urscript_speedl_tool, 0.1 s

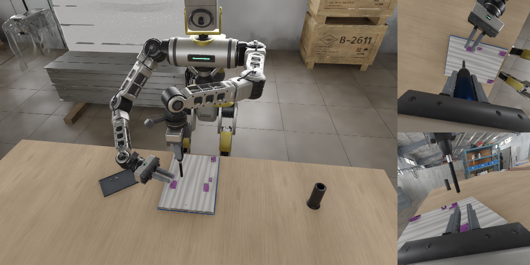R -140 758 653, 90 6 -43, -43 0 -90, 16. L -85 604 636, 0 100 0, 13 0 99, 31. Base. Camera 1590, -2 63 77, 100 3 0

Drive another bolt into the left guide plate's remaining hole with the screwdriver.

speedl(in_tool([-0.038, 0.036, -0.195, -0.04, -0.91, 0.23]), a=5) # right
rq_move(219) # right
speedl(in_tool([-0.209, 0.015, 0.016, 0.00, 0.00, 0.00]), a=5) # left
rq_move(254) # left
set_base([0.000, 0.000, 0.00])
